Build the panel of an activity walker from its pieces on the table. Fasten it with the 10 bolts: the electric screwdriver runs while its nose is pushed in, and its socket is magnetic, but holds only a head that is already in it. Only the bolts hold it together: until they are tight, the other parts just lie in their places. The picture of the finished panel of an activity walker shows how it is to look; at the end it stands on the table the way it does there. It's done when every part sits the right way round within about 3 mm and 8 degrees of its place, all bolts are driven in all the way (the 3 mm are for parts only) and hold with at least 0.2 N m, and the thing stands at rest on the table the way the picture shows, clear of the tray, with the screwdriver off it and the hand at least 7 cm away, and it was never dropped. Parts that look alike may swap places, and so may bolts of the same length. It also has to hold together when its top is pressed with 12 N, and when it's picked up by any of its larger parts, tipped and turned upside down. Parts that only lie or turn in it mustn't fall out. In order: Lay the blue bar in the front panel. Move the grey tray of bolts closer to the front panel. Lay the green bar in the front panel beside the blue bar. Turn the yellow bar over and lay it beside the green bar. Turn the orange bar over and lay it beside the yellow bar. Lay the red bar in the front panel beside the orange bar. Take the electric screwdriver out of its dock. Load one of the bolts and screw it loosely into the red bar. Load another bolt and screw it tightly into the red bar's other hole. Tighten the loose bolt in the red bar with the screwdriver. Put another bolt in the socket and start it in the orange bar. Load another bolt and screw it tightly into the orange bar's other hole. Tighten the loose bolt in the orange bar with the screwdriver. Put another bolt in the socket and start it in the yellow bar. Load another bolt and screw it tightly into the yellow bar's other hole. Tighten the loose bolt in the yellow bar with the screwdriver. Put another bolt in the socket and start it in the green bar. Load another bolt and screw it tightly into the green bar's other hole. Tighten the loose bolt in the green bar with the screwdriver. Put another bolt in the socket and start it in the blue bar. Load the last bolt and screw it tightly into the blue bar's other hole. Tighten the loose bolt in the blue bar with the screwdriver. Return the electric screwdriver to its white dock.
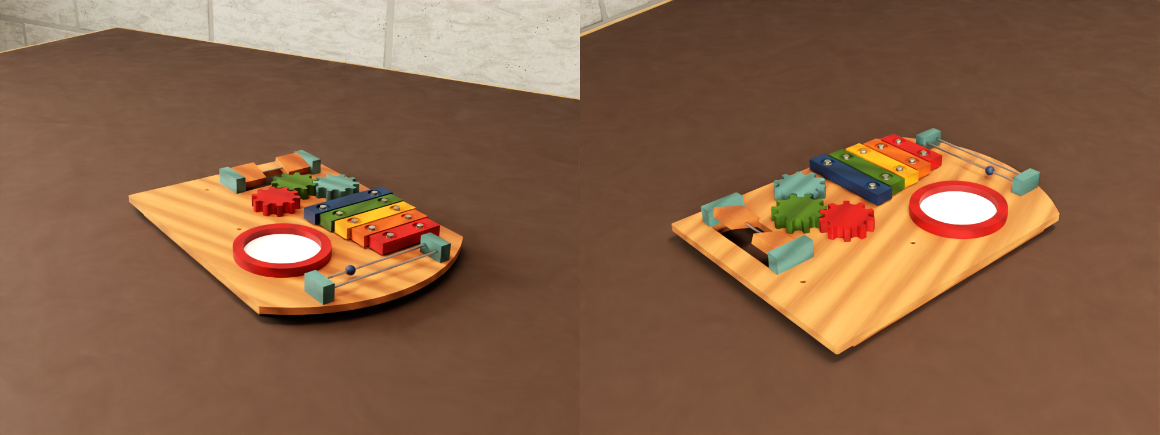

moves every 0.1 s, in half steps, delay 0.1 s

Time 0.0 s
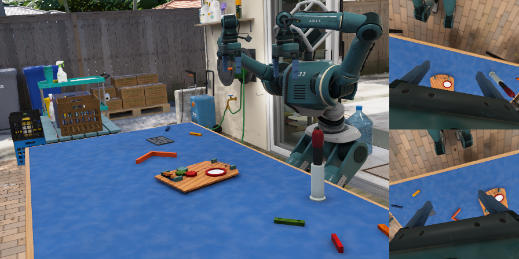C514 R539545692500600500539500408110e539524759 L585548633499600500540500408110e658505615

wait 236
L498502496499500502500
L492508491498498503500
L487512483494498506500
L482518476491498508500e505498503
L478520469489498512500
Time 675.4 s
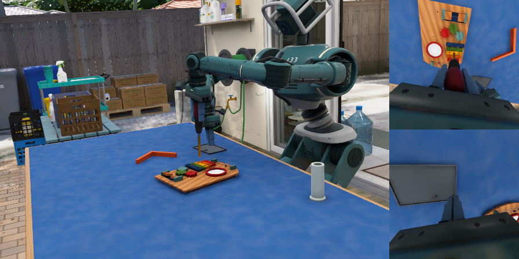C514 R510622672508597478563478426002e518553756 L500578609497599511454489588035e564537565

R475482463482568467500 L502492508512534511500
R473484462483568465500 L503490511512534511500
R475490463482566462500 L503492511512532511500
R475492463484564459500 L502492508512532511500
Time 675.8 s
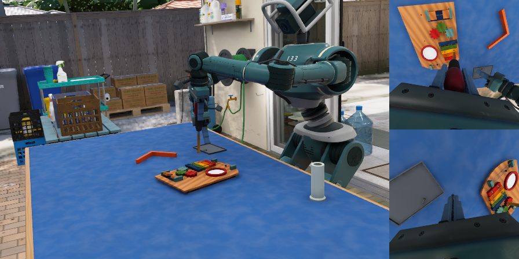C514 R505617664514591461513459410002e518553756 L500577611494598521478478595035e566538562

R472494464486562455500 L502490508511532513500
R471496463485560453500 L501490510512532516500
R471498463487558449500 L500492512512532516500
R470498460488556447500e490516481 L501494514510532515500
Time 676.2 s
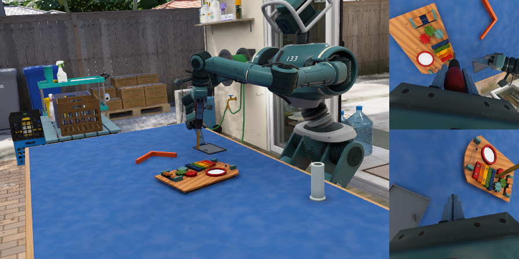C514 R500616656520580444459455421002e518557755 L500576613490595531503469595035e568541559

R470498460489554446500 L501496514510530515500
R469496462490552444500 L501498514508526514500
R471496458491548439500 L499502518506518510500
R476500457493540443500 L495508520503510506500
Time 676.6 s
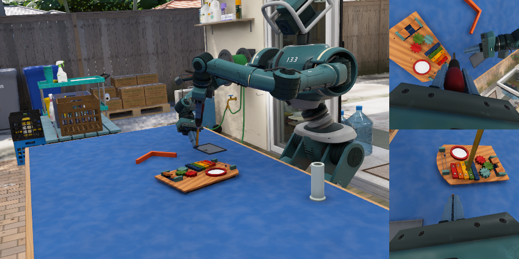C514 R494616648524567430418475448002e516561750 L500575616488591539526465590035e569544558

R491504456494526462500 L495510518
R504506461496514482500 L496508511
R507504476
R502502492
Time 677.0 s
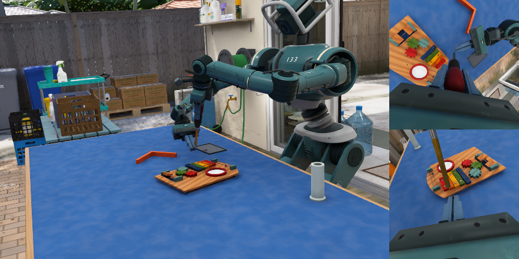C514 R491616639527556422405500468002e514566744 L499577619487590541531464588035e568546559

R500500500500500500500
hold
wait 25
L498500499
L491504500
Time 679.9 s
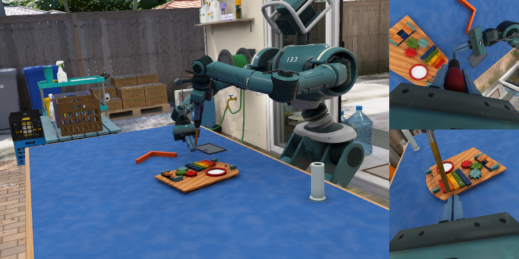C514 R492617638527556422405501468002e514566743 L499577620487590541531464588035e568546559

L486510501
L489510503
L496508502
L497500505
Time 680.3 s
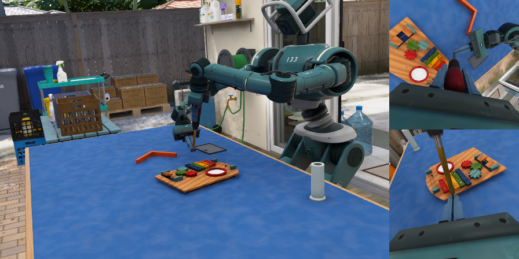C514 R492617638527556422405501468002e514566743 L497579620487590541531464588035e567547561

R500498500 L499496506
hold
L503500499
L505502496
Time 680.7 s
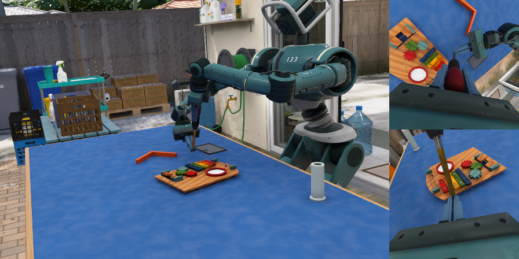C514 R491617638527556422405501468002e514566743 L496579621487590541531465588035e567546561

L503502495
L504500498
L502498501501498498500
L500498504500490496500
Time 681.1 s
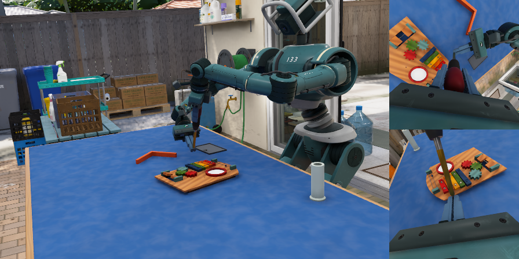C514 R492616638527556422405501468002e514566743 L497580620487590541531464588035e567547560

L499496506504478489500
L499498502508454477500
L498500499512430467500
L499502497513416461500
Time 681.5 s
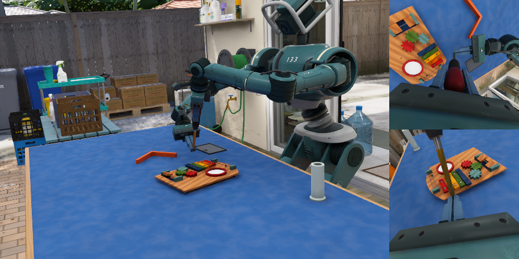C514 R491616638527556422405501468002e514566743 L497579621487590541505459591035e567546561

L500500500514414460500
L502500501514412460500
L502500501514410460500
L502500501514410460500
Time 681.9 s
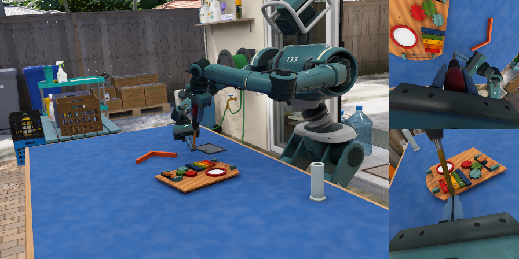C514 R491616638527556422405501468002e514566743 L497580621487590542441459570035e567545560

L501500498515418462500
L501500498508450477500
L500498500503482490500
hold
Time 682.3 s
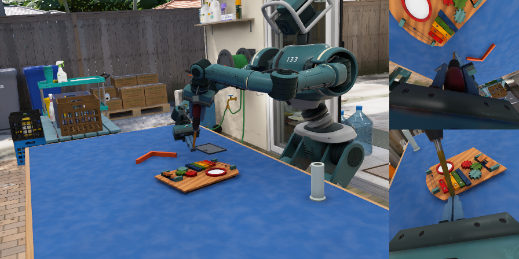C514 R492616638527556422405501468001e514566743 L498580621487590542409472531035e568545560

hold
hold
hold
hold
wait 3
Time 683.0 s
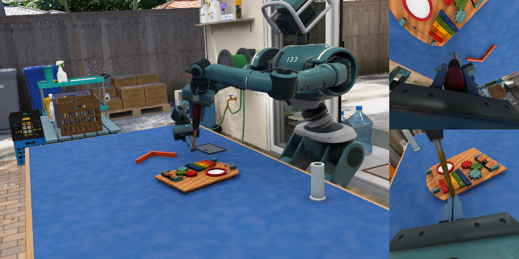C514 R492616638527556422405501468001e514566743 L498580621487590542409472531035e568544560

hold
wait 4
L500498500500502500500
L500500500500510504500
R500502500500500500514 L500502500498518508500
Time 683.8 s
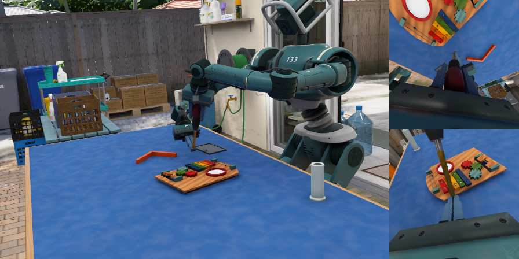C514 R492616638527556422405501468001e514566743 L498580621487590542410472532035e568544560

R500500500500500500511 L500502500498516508500
hold
hold
L500494500
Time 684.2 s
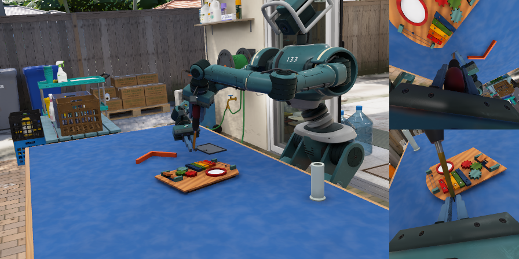C514 R491616638527556422405501468012e514566743 L497580621487590542414469540035e568545560

L503484495
L503474486497502501500
L501474470484510500500
L496484459470518499500
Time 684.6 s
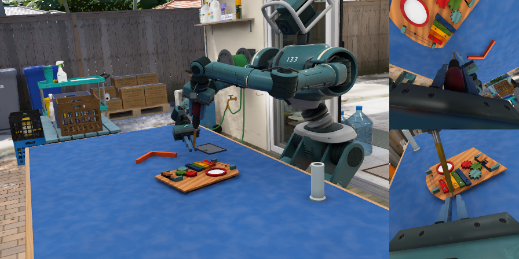C514 R491616638527556422405501468012e514566743 L498577619487590541414469542035e568544559

L493496452461526496500
L492504449457530494500
L491512451458530492500
L492518454461528492500
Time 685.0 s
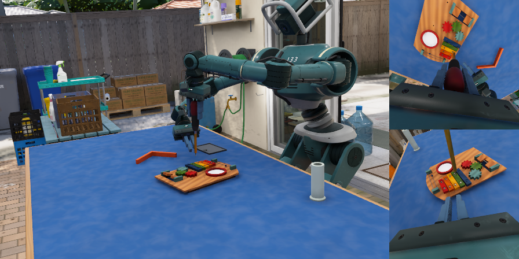C514 R491616638527556422405501468012e514566743 L496577609496599516424487563035e564536565

L494524469475518495500
L497528485488508498500
L500520496
hold
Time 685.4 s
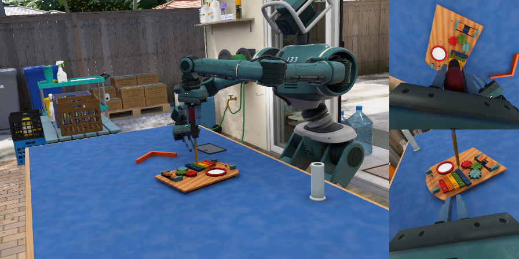C514 R491616638527556422405501468012e514566743 L495582603501600500431500572035e561535569

hold
hold
hold
hold
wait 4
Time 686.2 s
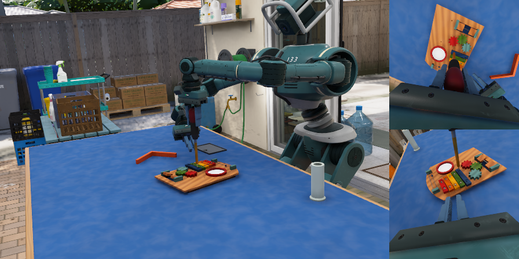C514 R491616638527556422405501468012e514566743 L495582603501600500431500572035e561535569

hold
hold
hold
hold
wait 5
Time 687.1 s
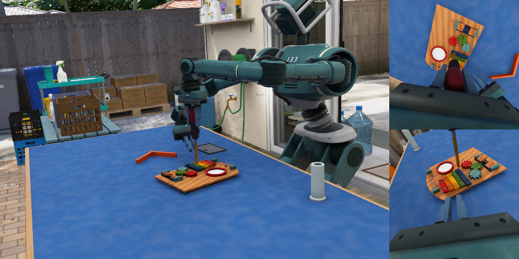C514 R491616638527556422405501468012e514566743 L495582603501600500431500572035e561535569

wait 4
L501500503
L502502504
L502502504500502500500
L502502501
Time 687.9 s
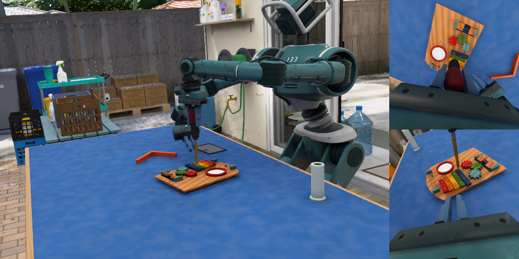C514 R491616638527556422405501468012e514566743 L496583604500600500431500573035e561536569

L500502500
L500502500
L500502500
L502504501
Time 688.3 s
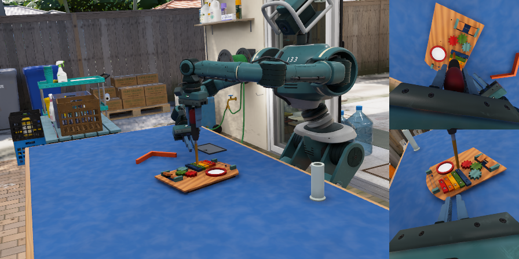C514 R491616638527556422405501468012e514566743 L496584604501600500432500573035e561536569

hold
L501502498
L501502498
L500504500
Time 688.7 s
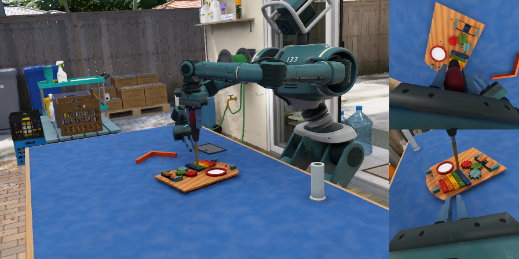C514 R491616638527556422405501468012e514566743 L496585604500600500432500573035e561536569

L502504501
hold
L500502500
L500502500
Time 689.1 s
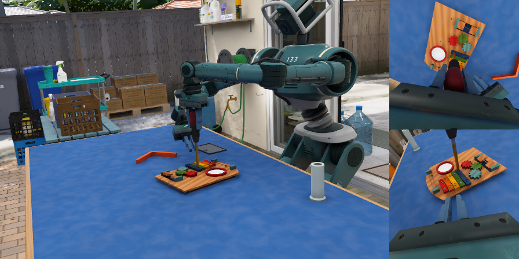C514 R491616638527556422405501468012e514566743 L496585604500600500432500573035e562537569

L500504500
L500502500
L500502500
hold
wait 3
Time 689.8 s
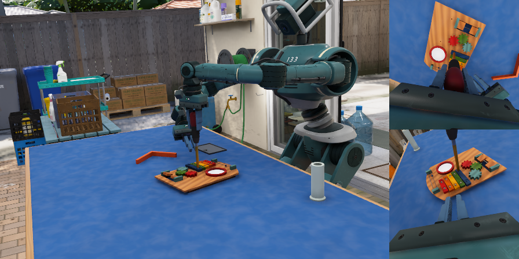C514 R492616638527556422405501468012e514566743 L496586604500600500432500573035e562537569

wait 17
R500502500500500500503
R504500493 L500504500
R509498484502500501496 L500508500
R514494471 L500512500
R519492462502500501493
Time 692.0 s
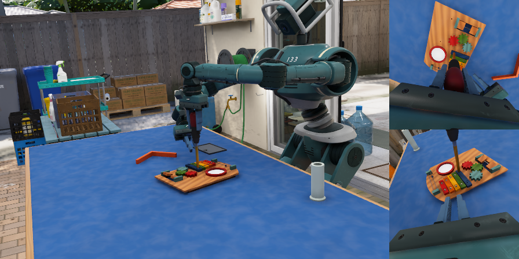C514 R493616636526557422405500468010e514566742 L496587604500600500432500573035e562537569

R521492455
R522496453e486492469 L500508500
R520508456
R516520468503500499500
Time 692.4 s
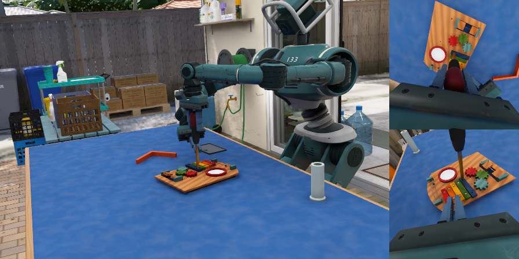C514 R497615627526557422405500468006e511565737 L496587604500600500432500573035e562538569

R510528478
R505528487500500500500
R504524493 L500508500
R502516497
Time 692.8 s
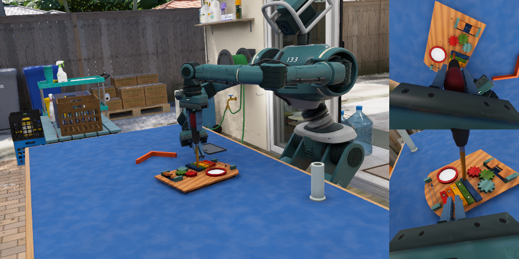C514 R499620623527558423405501468006e511567732 L496587604500600500432500573035e562538569

R498510499
R497508501 L498508499
R500508500
R500510500
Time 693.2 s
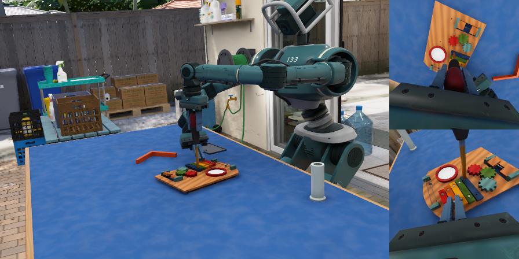C514 R499622622526558423405501468006e511568731 L496587604501600500432500573035e562538569

R500510500
R500512500
R500514500
hold
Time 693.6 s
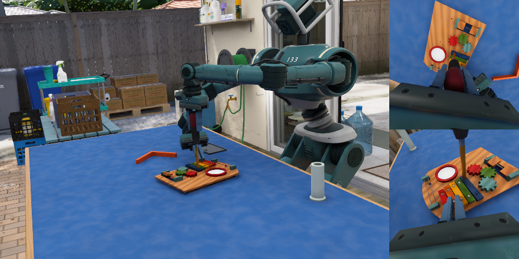C514 R499623622526557422405500468006e511569731 L496587604500600500432500573035e561538569

hold
hold
hold
hold
